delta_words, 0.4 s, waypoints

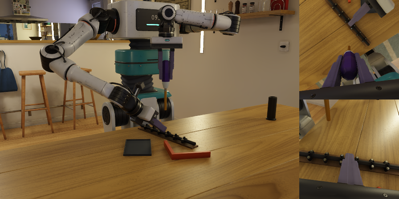R 52 342 1072, 60 61 52, 66 0 -75, 0. L 68 145 1178, 0 100 -1, -99 0 -11, 32. Base. Camera 379, 0 20 98, 100 0 0

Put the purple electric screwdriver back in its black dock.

R left 31 up 52 near 28 tipnear 5 tipleft 6 open 40 L right 97 up 15 away 28 tipaway 0 close 32 B500500500
